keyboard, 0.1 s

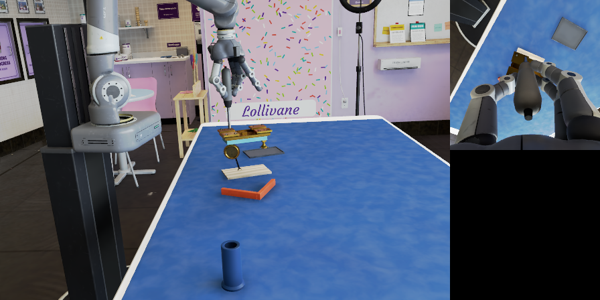R 1 212 1426, 0 100 3, 83 -2 55, 18, tips 0 -20 176, 30 18 178, 0 21 177, -30 108 170. Base. Camera 504, -2 28 96, 100 6 0

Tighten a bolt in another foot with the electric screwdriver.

> x15
